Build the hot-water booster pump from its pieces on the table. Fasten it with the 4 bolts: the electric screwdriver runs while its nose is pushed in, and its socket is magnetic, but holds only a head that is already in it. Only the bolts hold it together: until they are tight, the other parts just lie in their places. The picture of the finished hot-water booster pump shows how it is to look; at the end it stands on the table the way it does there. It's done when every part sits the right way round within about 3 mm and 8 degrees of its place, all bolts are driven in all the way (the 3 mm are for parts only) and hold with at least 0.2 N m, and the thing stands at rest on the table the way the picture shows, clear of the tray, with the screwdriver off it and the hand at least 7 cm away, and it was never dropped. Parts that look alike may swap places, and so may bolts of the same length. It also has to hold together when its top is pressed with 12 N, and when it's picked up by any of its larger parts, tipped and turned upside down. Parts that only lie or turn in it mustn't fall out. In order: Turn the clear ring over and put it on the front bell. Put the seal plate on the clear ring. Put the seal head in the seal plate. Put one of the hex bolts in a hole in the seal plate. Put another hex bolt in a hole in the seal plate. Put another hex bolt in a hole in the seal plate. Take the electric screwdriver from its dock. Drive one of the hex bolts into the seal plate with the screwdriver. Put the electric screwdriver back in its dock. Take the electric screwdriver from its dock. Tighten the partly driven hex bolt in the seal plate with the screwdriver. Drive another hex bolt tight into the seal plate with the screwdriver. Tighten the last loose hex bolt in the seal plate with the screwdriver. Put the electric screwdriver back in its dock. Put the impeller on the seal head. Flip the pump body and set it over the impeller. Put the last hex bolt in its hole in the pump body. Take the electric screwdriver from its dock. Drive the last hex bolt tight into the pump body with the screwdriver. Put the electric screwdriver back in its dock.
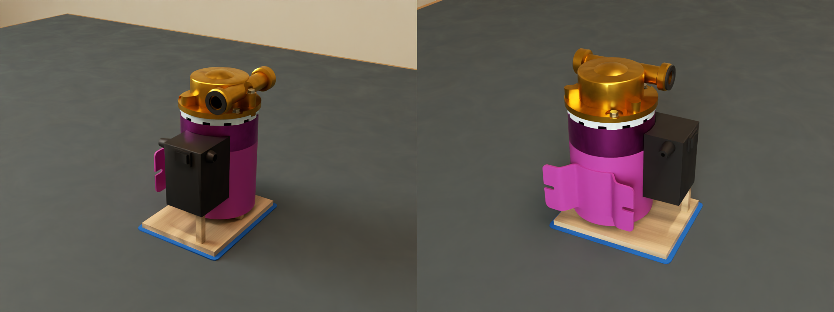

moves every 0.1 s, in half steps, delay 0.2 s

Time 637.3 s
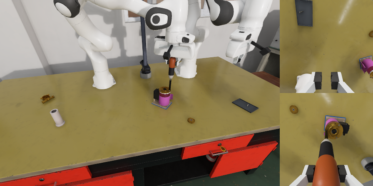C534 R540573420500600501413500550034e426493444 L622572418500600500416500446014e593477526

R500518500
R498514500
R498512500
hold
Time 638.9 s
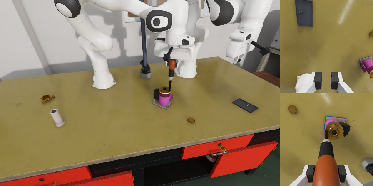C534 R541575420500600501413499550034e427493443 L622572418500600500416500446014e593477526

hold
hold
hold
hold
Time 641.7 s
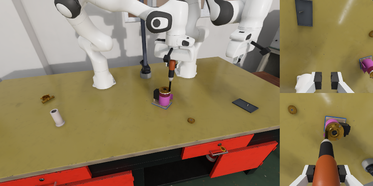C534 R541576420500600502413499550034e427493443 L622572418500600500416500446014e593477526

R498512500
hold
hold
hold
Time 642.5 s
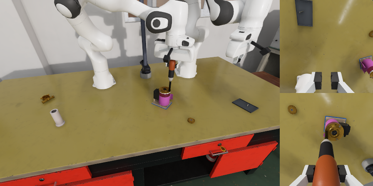C534 R541576420500600502413499550034e427493443 L622572418500600500416500446014e593477526

R498510500
hold
R500512500
hold
hold
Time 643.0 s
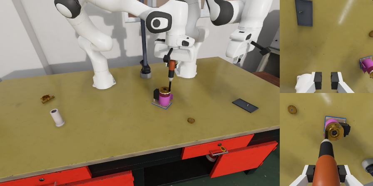C534 R541576420500600502413499550034e427493443 L622572418500600500416500446014e593477526

R498512500
hold
hold
hold
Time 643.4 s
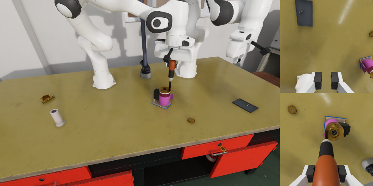C534 R541576420500600502413499550034e427493443 L622572418500600500416500446014e593477526

hold
Re562434624
hold
hold
hold
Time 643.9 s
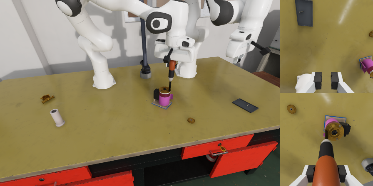C534 R541577421500600502413499549034e434485458 L622572418500600500416500446014e593477526

hold
hold
R498506498498500500500
hold
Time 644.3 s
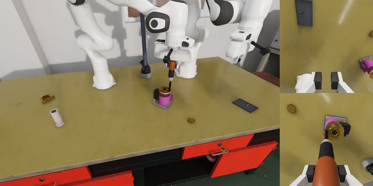C534 R541577420500600502413499550034e434485458 L622572418500600500416500446014e593477526

hold
hold
hold
hold
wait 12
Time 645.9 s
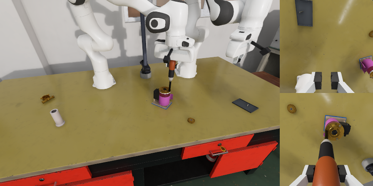C534 R541577420500600503413499550034e434485458 L622572418500600500416500446014e593477526

hold
hold
hold
hold
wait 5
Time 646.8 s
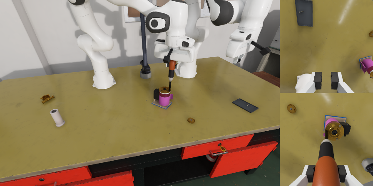C534 R541577420500600503413499550034e434485458 L622572418500600500416500446014e593477526

hold
hold
hold
hold
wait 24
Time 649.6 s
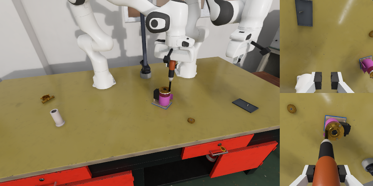C534 R541577420500600503413499550034e434485458 L622572418500600500416500446014e593477526

hold
hold
hold
hold
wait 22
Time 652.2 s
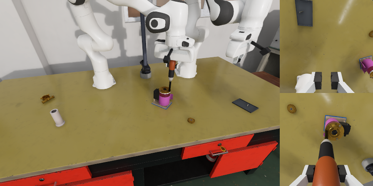C534 R541577420500600503413499550034e434485458 L622572418500600500416500446014e593477526

hold
hold
hold
hold
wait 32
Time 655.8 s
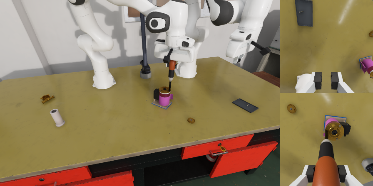C534 R541577420500600503413499550034e434485458 L622572418500600500416500446014e593477526

hold
hold
hold
hold
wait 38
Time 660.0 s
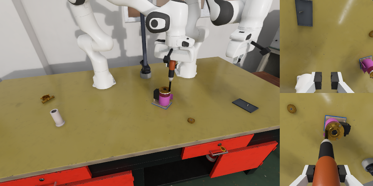C534 R541577420500600503413499550034e434485458 L622572418500600500416500446014e593477526

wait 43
L498502500500498500500
L496506502500494502500
L492510505502488506500
L488512505505482508500
L482516505505478508500
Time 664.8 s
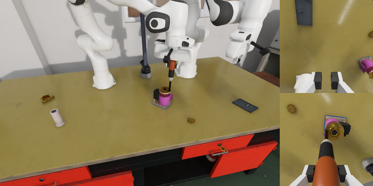C534 R541577420500600503413499550034e434485458 L622573418499600500418499443014e593477526

L478520507505474510500
L476524508507468514500
L473524510509464515500
L469528512513460515500
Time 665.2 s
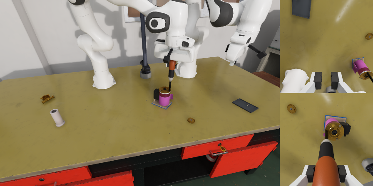C534 R541577420500600503413499550034e434485458 L618577420492600503430496429014e594477524

L465530512515454515500
L463532513517450517500
L459530515519448519500
L457530515523446518500
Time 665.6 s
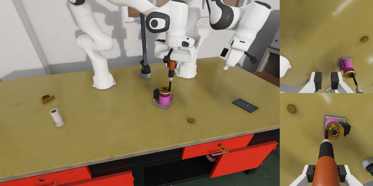C534 R541577420500600503413499550034e434485458 L610583422479597507458498409014e595477521

L455530515525444518500
L451530517529440520500
L449528517533438520500
L449528517537438520500
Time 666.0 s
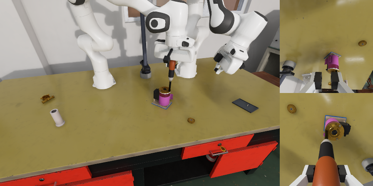C534 R541577420500600503413499550034e434485458 L601590426461591512499512401014e597477517

L449524515541438519500
L447522516545438519500
L447520516547438519500
L447520514551438519500
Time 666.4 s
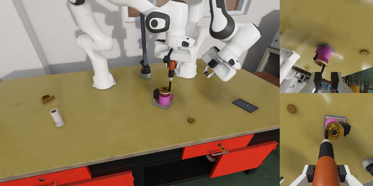C534 R541577420500600503413499550034e434485458 L589595429443581514541543419014e599478512

L451516511553440518500
L453514511555442518500
L453512509555444518500
L454512507557446518500
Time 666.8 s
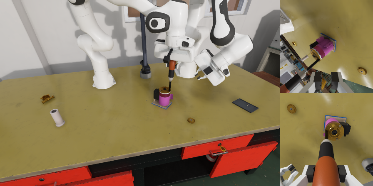C534 R541577420500600503413499550034e434485458 L578599432426566512561573468014e600479507

L458510507559448520500
L462508505559452520500
L466508502557456518500
L468506502555458518500
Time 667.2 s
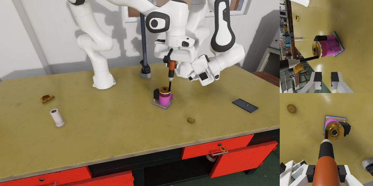C534 R541577420500600503413499550034e434485458 L568602434414551505550582529014e602480502

L470506502555460518500
L474506500553464518500
L476504500549468519500
L480504497547470519500
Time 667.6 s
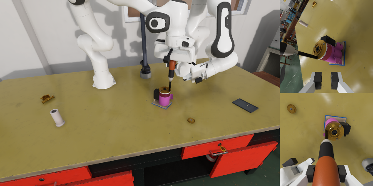C534 R541577420500600503413499550034e434485458 L561603434408538496523564573014e603482497

L484504497543472517500
L486506499539476515500
L486504499535478514500
L490504497533482514500
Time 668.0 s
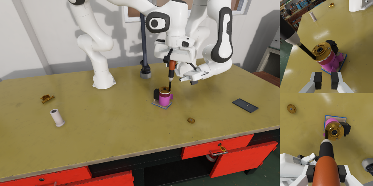C534 R541577420500600503413499550034e434485458 L557604434405529487497535594014e603483494

L492502497529484512500
L494502496523486511500
L494502498517490509500
L498502500513494507500
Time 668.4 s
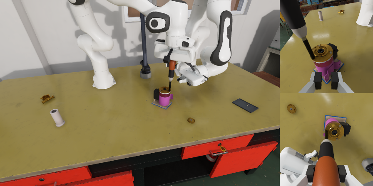C534 R541577420500600503413499550034e434485458 L555605433405524480482510598014e604484492

L498502500508496503500
L500502500504496502500
hold
L500500500500500500500
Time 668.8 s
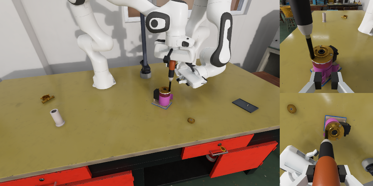C534 R541577420500600503413499550034e434485458 L554605433405521477477501597014e604484491

hold
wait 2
L494502498500500500496
L480504495
L461510491500500500496
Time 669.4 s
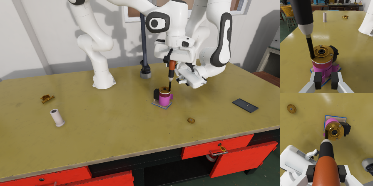C534 R541577420500600503413499550034e434485458 L553605433405521477476500597012e604484491

L447516487
L445520488500500500497
L457514489
L475508492
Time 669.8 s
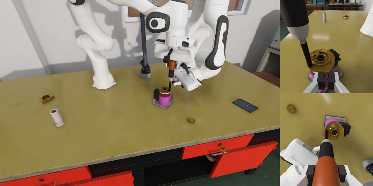C534 R541577420500600502413499550034e434485458 L543609430405521477477500597000e602487485

L490504497
hold
hold
hold
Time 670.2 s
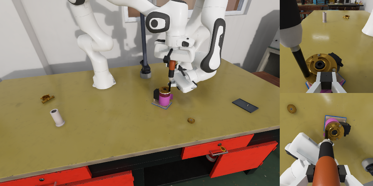C534 R541577420501600503413499550034e434485458 L540610429405521477477501597000e602488483

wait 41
L498502500
L498506500500498498500
L498508500
L498504500
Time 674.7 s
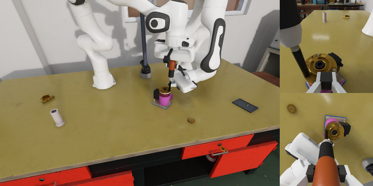C534 R541577420500600503413499550034e434485458 L540610429405521477476501597000e601488483

hold
hold
hold
hold
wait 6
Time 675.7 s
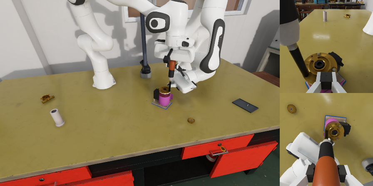C534 R541577420500600503413499550034e434485458 L539611429405522476476501597000e601488483

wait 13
R498504498
R498500498
R498498500
R498496500
L500502500
